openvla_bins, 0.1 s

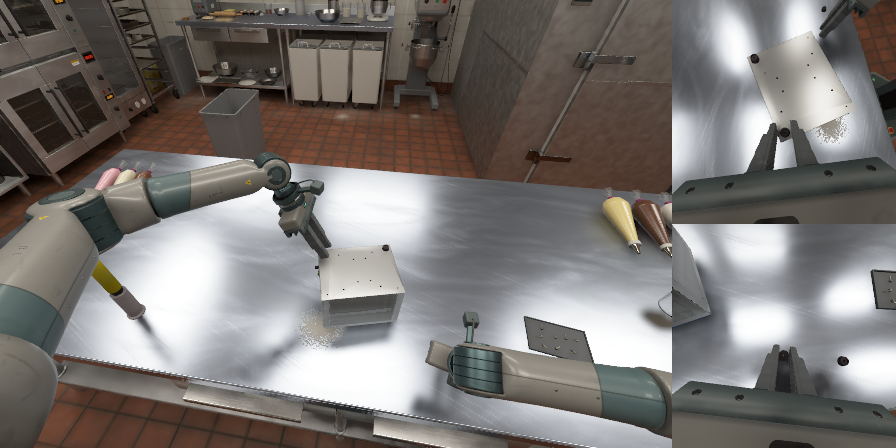R 276 336 707, 17 38 91, 91 28 -30, 18. L -30 66 770, 42 70 58, -16 69 -71, 25. Camera 752, 0 -72 -69

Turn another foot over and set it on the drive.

127 122 123 128 127 129 19 129 124 123 128 129 127 50
